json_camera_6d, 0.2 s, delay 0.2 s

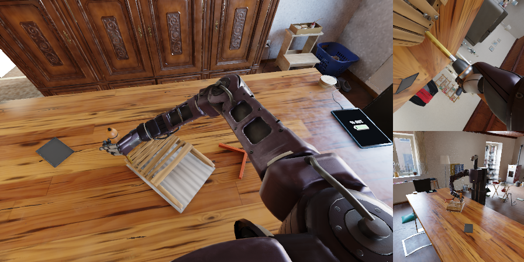R -298 38 596, -95 -16 26, -26 87 -42, 0, tips 16 59 94, 17 63 105, 4 35 101, -10 50 101, -22 77 91. Base. Head -24 53. Camera 688, 0 -60 -80
{"arm": {"position": [-0.298, 0.038, 0.596], "rotation": [0.156, 0.464, 0.872, -0.260, 0.871, -0.417], "gripper": 0.000, "thumb": [0.016, 0.059, 0.094], "index": [0.017, 0.063, 0.105], "middle": [0.004, 0.035, 0.101], "ring": [-0.010, 0.050, 0.101], "little": [-0.022, 0.077, 0.091]}, "base": [0.000, 0.000, 0.000], "head": [-0.419, 0.926]}

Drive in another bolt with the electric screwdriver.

{"arm": {"position": [-0.298, 0.036, 0.593], "rotation": [0.156, 0.464, 0.872, -0.261, 0.871, -0.417], "gripper": 0.000, "thumb": [0.020, 0.080, 0.076], "index": [0.018, 0.054, 0.104], "middle": [0.004, 0.031, 0.099], "ring": [-0.010, 0.050, 0.101], "little": [-0.021, 0.079, 0.090]}, "base": [0.000, 0.000, 0.000], "head": [-0.419, 0.926]}
